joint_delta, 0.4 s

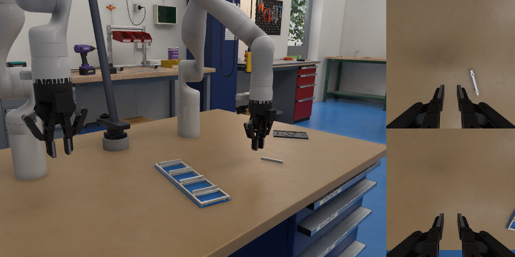R joints -14 14 -12 116 4 50 0, 400 -350 186, 0 0 -100, 0 100 0, 26. L joints 41 40 49 111 -41 48 32, 476 272 81, 1 0 -100, 2 100 0, 24. Camera 1093 -584 408, -71 65 -26, 67 74 1

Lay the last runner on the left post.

L452519531529447495444500
